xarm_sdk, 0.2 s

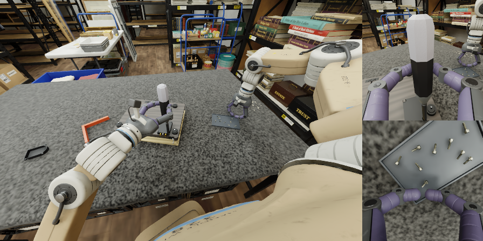R 385 -542 781, -1 8 -100, 97 22 1, 5, tips 0 -11 130, 0 11 130. L 421 -151 992, 56 -82 -12, -82 -57 1, 25, tips 0 21 145, 0 -20 146. Base. Head -29 46. Camera 104 -43 1256, 61 -34 -72, -49 -87 0
right.set_servo_cartesian([384.7, -541.5, 780.6, 179.3, -4.4, 103.0])
right.set_gripper_position(36)
right.move_thumb(0.0, -11.0, 129.6)
right.move_index(0.0, 10.9, 130.5)
left.set_servo_cartesian([420.8, -151.2, 991.8, 173.5, -83.1, -48.8])
left.set_gripper_position(168)
left.move_thumb(0.0, 21.1, 145.1)
left.move_index(0.0, -20.5, 146.1)
base.move(0.0, 0.0, 0.0)
head.move(-29.4, 45.6)

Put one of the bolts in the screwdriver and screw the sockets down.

right.set_servo_cartesian([384.9, -541.5, 780.5, 179.3, -4.4, 103.0])
right.move_thumb(0.0, -11.4, 129.8)
right.move_index(0.0, 10.0, 130.5)
left.set_servo_cartesian([421.0, -151.7, 992.3, 173.4, -83.0, -48.7])
left.set_gripper_position(68)
left.move_thumb(0.0, -8.0, 131.8)
left.move_index(0.0, 23.4, 119.1)
